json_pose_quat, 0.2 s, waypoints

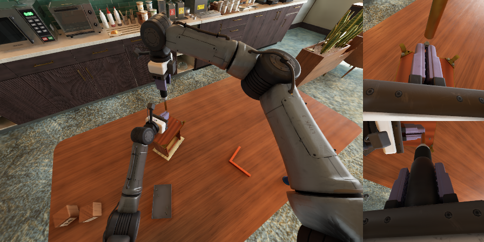R 621 -155 455, 1 1 -100, 73 -69 0, 34. L 617 -141 261, 53 -80 -28, -83 -55 0, 3. Base. Head -27 54. Camera 225 -33 762, 52 -27 -81, -45 -89 0
{"right": {"position": [0.621, -0.155, 0.455], "rotation": [0.003, -0.918, -0.396, -0.004], "gripper": 0.034}, "left": {"position": [0.617, -0.141, 0.261], "rotation": [0.283, 0.705, -0.378, 0.530], "gripper": 0.003}, "base": [0.000, 0.000, 0.000], "head": [-0.471, 0.942]}

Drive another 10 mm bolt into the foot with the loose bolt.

{"right": {"position": [0.621, -0.157, 0.448], "gripper": 0.000}, "left": {"gripper": 0.005}, "head": [-0.473, 0.941]}
